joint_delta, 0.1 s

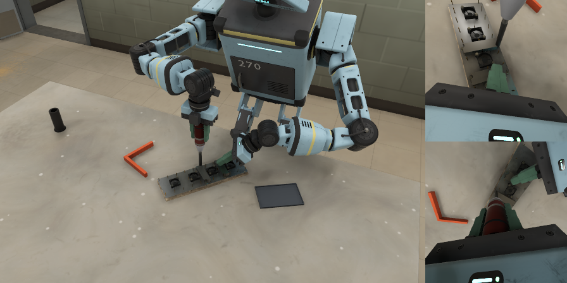R joints 113 23 -81 95 -95 98 -109, 511 -79 161, 1 -1 -100, -1 100 -1, 36. L joints 76 33 -70 110 -124 47 -1, 482 -13 43, 27 -70 -66, -93 -36 -1, 0. Torso joints 387. Base. Camera 1352 357 921, -70 -32 -64, -42 91 0

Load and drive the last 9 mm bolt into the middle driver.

R497500499498500497498490 L500498497496500503499500 B500500500
